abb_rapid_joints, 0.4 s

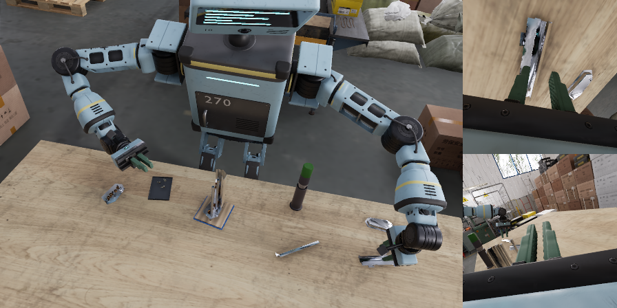R joints 93 79 -121 124 -122 -47 4, 388 -215 222, 56 81 18, 83 -54 -13, 10. L joints 92 66 -95 61 97 -86 -81, 410 584 54, -33 -8 -94, -91 -24 35, 30. Torso joints 450. Base. Camera 1119 129 1007, -73 -8 -67, -18 98 8
T_ROB_R: MoveAbsJ [92.5,78.7,-121.3,124.1,-121.7,-46.8,3.6], vmax, fine, tool0;
T_ROB_R: g_MoveTo 10.3;
T_ROB_L: MoveAbsJ [92.2,66.2,-95.1,61.2,97.2,-86.3,-81.3], vmax, fine, tool0;
T_ROB_L: g_MoveTo 30.0;
Set_torso [449.7];
Set_base [0.0,0.0,0.0];

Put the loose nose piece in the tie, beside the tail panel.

T_ROB_R: MoveAbsJ [92.2,78.4,-121.4,123.8,-121.6,-47.1,3.6], vmax, fine, tool0;
T_ROB_L: MoveAbsJ [89.7,65.8,-97.2,60.9,98.5,-82.0,-81.6], vmax, fine, tool0;
T_ROB_L: g_MoveTo 12.0;
Set_torso [451.3];
